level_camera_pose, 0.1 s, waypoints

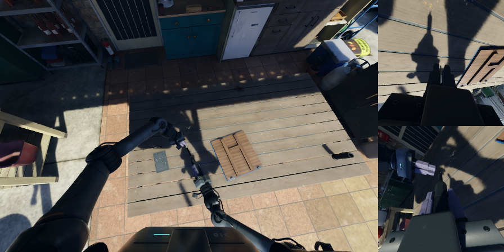R 44 839 45, -37 39 85, 76 65 3, 29. L -39 879 207, 42 90 -15, 88 -36 32, 10. Base. Head 0 69. Camera 1001, 0 93 36, 100 0 0
R511710261463539585576565503029 L490720302542590485588464532010 B500500500 E500500

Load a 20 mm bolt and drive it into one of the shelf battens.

R518706268442551564577560522000 L485714296530592474595469498010 E503500
